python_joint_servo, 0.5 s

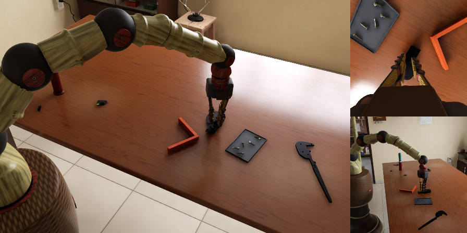R joints 2 46 23 53 0 58 118, 792 -19 46, -1 0 -100, -87 49 1, 18. Torso joints 148. Base. Camera 123 -770 901, 41 64 -65, 84 -54 0
arm.servo_j([0.026, 0.804, 0.401, 0.928, 0.001, 1.007, 2.056])
arm.gripper.move(0.018)
torso.move(0.148)
base.move(0.000, 0.000, 0.000)

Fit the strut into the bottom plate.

arm.servo_j([0.028, 0.806, 0.406, 0.931, 0.001, 0.998, 2.054])
arm.gripper.move(0.012)
